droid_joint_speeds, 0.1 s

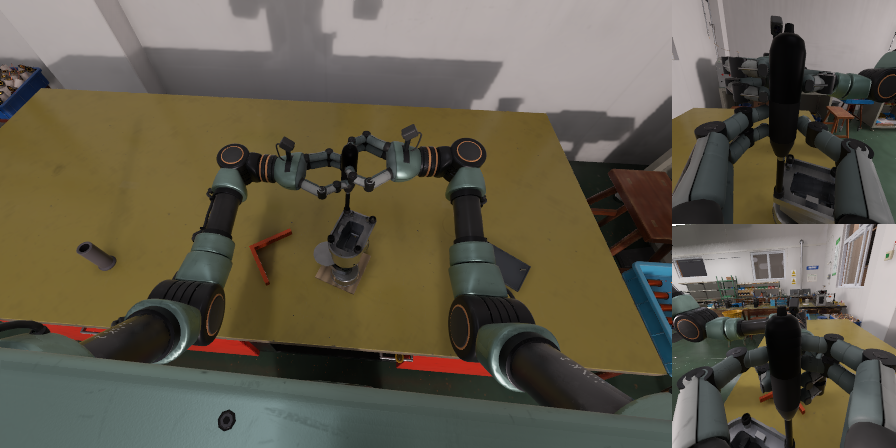R joints 29 -5 72 87 -94 11, 545 31 366, -10 99 0, 99 10 1, 28, tips 0 -22 129, 12 22 130, -12 22 130. L joints 26 3 70 93 -93 5, 547 28 323, -3 -100 0, -100 3 0, 27, tips 0 21 144, 12 -22 146, -12 -22 146. Torso joints 811. Base. Camera 123 7 799, 54 5 -84, 10 -100 0

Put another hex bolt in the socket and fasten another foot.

[0.00, 0.00, 0.00, 0.00, 0.00, 0.00, 0.76, 0.000, 0.000, 0.000, 0.000, 0.000, 0.000, 0.000, 0.000, 0.000, 0.00, 0.00, 0.00, 0.00, 0.00, 0.00, 0.91, 0.000, 0.000, 0.000, 0.000, 0.000, 0.000, 0.000, 0.000, 0.000, 0.000, 0.000, 0.000, 0.00]
